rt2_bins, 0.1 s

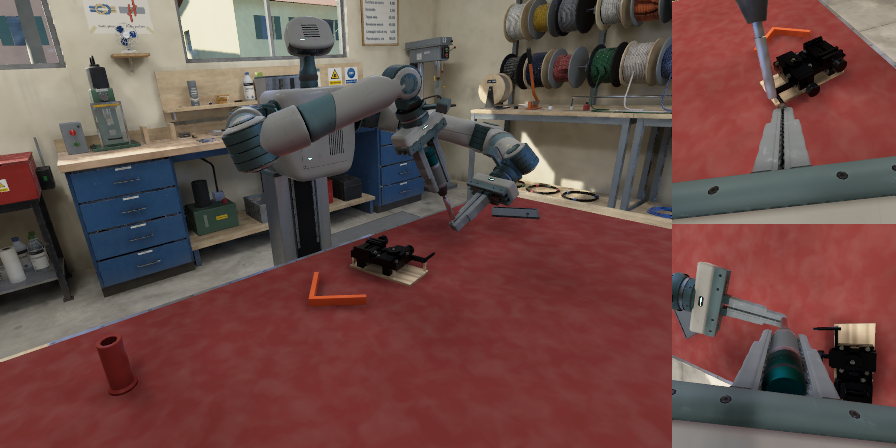R 621 7 233, 6 42 -91, 2 -91 -42, 34. L 623 77 103, -15 -82 -56, -98 17 0, 3. Base. Camera 1245 -705 481, -79 51 -35, 57 82 -7

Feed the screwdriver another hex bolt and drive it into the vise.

0 128 128 128 128 128 128 255 128 128 128 128 128 128 255 128 128 128
